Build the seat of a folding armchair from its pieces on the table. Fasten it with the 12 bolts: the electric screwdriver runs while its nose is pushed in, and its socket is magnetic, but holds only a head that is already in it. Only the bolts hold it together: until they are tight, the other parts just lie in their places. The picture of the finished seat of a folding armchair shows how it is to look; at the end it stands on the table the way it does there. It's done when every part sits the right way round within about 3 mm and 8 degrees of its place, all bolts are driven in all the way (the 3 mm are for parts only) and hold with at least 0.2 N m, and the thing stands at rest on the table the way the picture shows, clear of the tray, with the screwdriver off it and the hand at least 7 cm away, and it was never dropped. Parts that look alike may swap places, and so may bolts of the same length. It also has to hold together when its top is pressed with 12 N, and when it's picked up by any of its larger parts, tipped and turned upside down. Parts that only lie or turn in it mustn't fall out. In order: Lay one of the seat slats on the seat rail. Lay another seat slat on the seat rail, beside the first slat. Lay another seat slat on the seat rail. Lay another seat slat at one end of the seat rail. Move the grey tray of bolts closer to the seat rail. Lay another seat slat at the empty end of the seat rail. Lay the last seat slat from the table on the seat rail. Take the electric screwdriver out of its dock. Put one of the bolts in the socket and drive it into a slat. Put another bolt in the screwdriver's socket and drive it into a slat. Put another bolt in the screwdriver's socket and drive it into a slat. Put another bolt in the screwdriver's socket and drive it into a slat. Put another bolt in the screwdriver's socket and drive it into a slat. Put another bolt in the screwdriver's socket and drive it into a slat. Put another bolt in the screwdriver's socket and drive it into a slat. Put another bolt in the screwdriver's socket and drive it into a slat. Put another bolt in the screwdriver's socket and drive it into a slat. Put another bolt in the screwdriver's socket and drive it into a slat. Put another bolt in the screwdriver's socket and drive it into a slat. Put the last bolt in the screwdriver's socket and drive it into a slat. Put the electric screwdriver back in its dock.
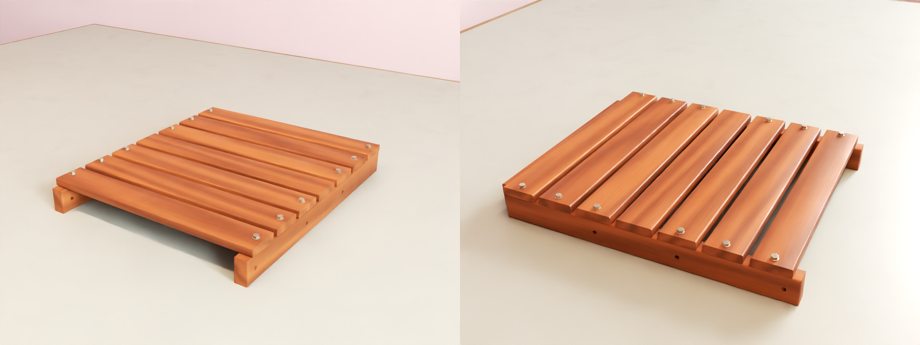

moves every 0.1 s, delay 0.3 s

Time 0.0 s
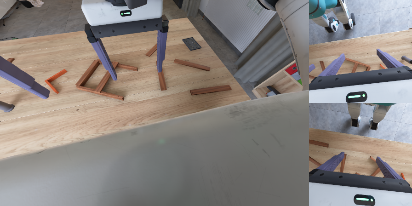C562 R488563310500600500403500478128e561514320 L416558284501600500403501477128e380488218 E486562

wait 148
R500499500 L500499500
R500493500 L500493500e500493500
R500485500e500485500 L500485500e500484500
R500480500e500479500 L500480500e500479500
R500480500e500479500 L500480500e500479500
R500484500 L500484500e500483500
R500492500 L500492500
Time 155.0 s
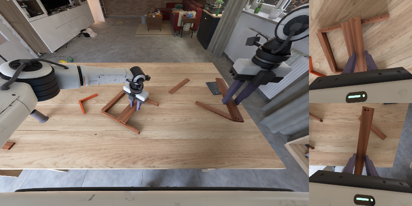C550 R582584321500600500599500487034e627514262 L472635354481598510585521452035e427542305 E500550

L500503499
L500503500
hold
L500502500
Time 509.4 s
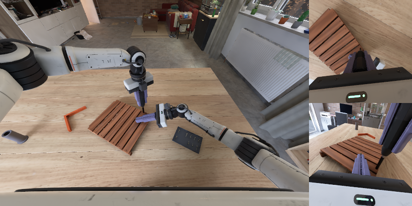C550 R476634332405532499499500600002e584594275 L485615348500600499583501556029e425532305 E500550

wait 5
L500501500
L500496501
L500492501
L499488500
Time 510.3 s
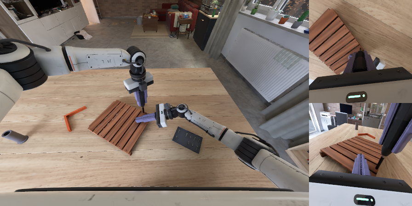C550 R476634332405532499499500600002e584594275 L485615348500600499583501556029e425532305 E500550

L498481495
L496479489
R501501499 L494472484
R501494499499500500500 L491467479
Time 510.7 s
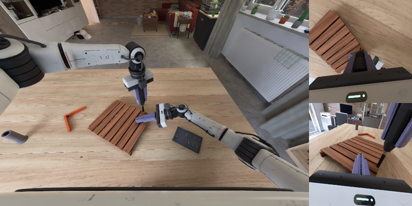C550 R476634332405532499498500600002e584594275 L485612347500600499583500556029e425530305 E500550

R501485500499500507500 L489471473
R501479500500500514500 L488481469
R502483500500500515500 L490494476
R502489501500500512500 L494504487
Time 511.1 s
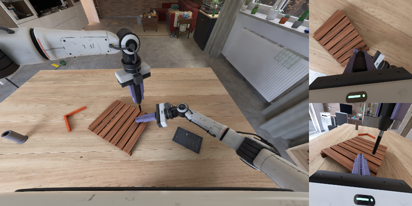C550 R476632332405531498499501600002e585594274 L482598339500600500583500556029e418524302 E500550

R500495501500500507500 L498505495
L500502498
R500500499
hold
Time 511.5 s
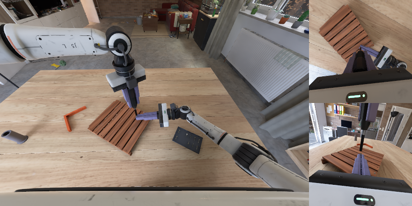C550 R477626332401512498498500600002e583598271 L478597330500600499583500556029e410521298 E500550

hold
hold
hold
hold
hold
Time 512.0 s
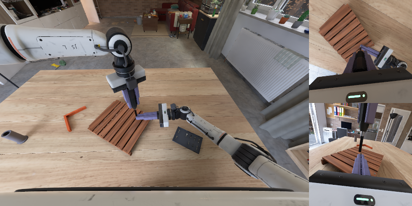C550 R477626332401511499498500600002e582598270 L478597330500600499583501556029e410521298 E500550

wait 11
L500500501
L498501504
L496502505
L497502503
L499502501
hold
L500501500
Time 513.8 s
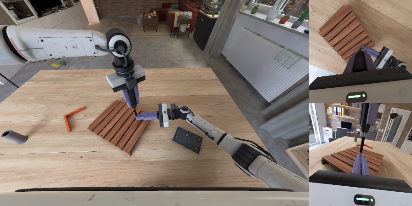C550 R477626332401512498498500600002e582598270 L477598331500600499583501556029e410522299 E500550

L500501500
L500501500
R500499500 L500501500
R500499500 L500502499
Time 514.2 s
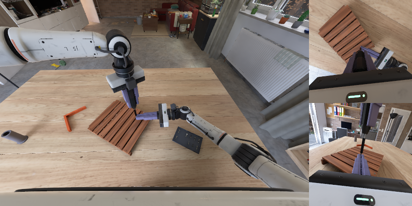C550 R477626332401512498498500600002e582598270 L477598332500600499583501556029e410522299 E500550

L500502499
R500498500500500501500 L500502500500506500500
L501502500500524500500e501500501
L501502500500539500500
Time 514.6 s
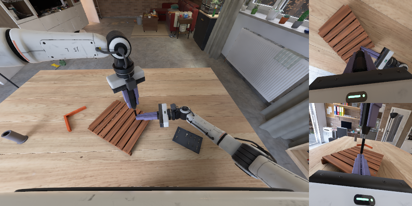C550 R477626332401512499498500600002e582598270 L477599332500600499583501556029e410523299 E500550

L501502499500544500500
L500502499500545500500
L500502500500546500500
L500502499500546500500
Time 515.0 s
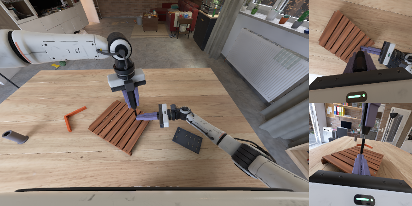C550 R477627332401512499499500600001e582598270 L477600332500600499596500527029e410523299 E500550

L500502499500546500500
L500502499500546500500e500502500
L500502499500545500500
L500502499500545500500
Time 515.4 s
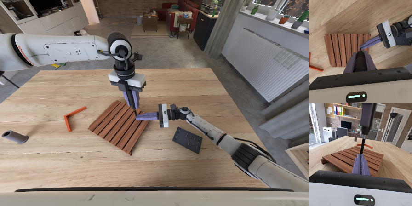C550 R477627332401512499499500600001e582598270 L477600331499600500591500459029e410526299 E500550

L500502499500544500500
L499502499500536500500
hold
L499502500499500501500
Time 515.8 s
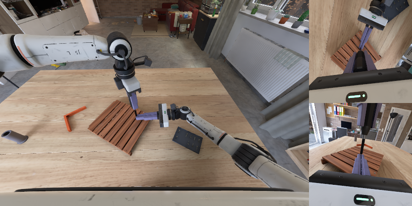C550 R477626332401512499499500600001e582598270 L478600331500600500543500410029e410526299 E500550

L499502500499494501500
L500502500500493500500
L500502499500493500500
R500498500 L500502499500493500500
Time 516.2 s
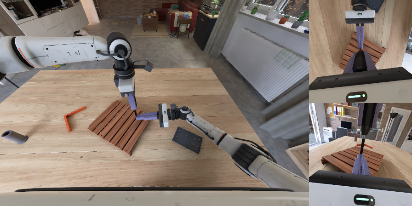C550 R477626332401512499499500600001e582598270 L478600331500600500515500401029e410527299 E500550

L500502499500493500500
L500501500500494500500
hold
hold
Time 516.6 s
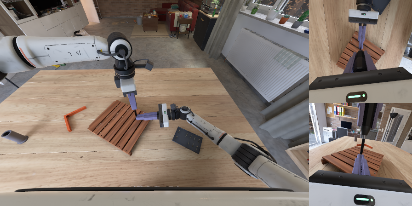C550 R477626332401512498498500600001e582598270 L478600331500600500524500403029e410527299 E500550

L500502499500499500500
hold
hold
hold
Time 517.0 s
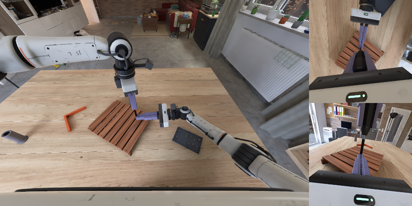C550 R477626332401512499499500600001e582598270 L478600331499600500530500405029e410527299 E500550

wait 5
L500501500500496500500
L500501500500479500500
L500502500500462500500e501496500
L500502500500455500500
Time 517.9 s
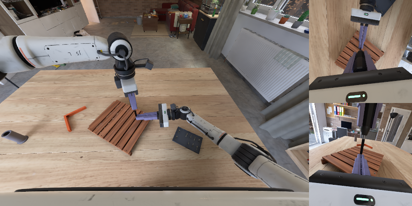C550 R477626332401512498498500600002e582598270 L477600331499600500532500405029e410527299 E500550

L500502500500454500500
L500502500500454499500
L500501500500454499500
L500501500500455500500e501495499
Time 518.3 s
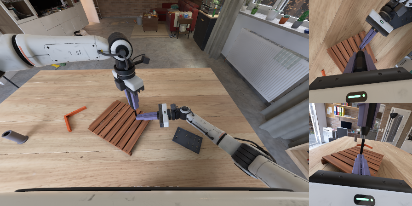C550 R477627332401512498498500600002e582598270 L478600331499600500577501436029e410526299 E500550

L500501500500455500500
L500501500500454500500
L499501500500454500500
L499501500500456500500
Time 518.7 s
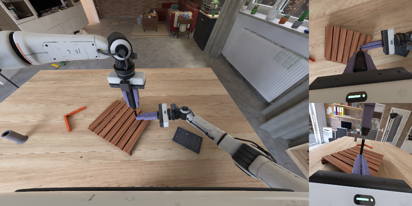C550 R477626332401512499499500600002e582598270 L477600331499600499600501500029e410524299 E500550

L500501500500463500500
hold
L500501500501498500500
L500501500501505500500
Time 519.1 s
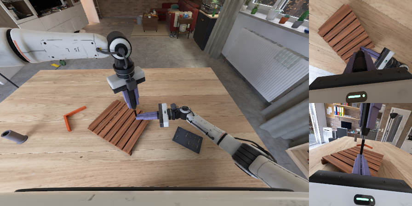C550 R477626332401512499499500600002e582598270 L477600332500600498578501563029e410522299 E500550

L500501499500507500500
L500501500500507500500
L500501500500507500500
L500501500500507500500
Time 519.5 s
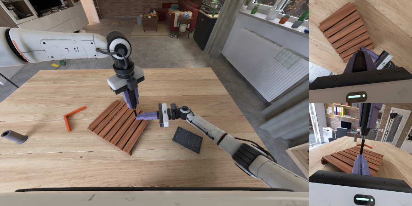C550 R477626332401512499499500600002e582598270 L477599332500600499574501567029e410522299 E500550

L500501500500506500500
hold
hold
L500501499501501500500
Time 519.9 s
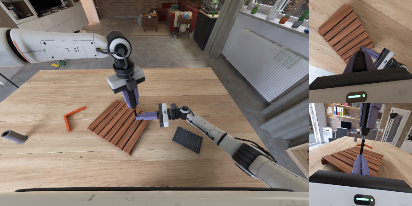C550 R477626332401512499499500600002e582598270 L477599332500600499582501558029e410523299 E500550

hold
L500501500500500500500
hold
hold
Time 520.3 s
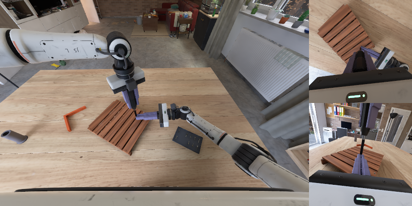C550 R477626332401512499499500600002e582598270 L477600331500600499583501556029e410523299 E500550

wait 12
R500499500500500500515
R500499500500500500508
hold
R500499500500500501500
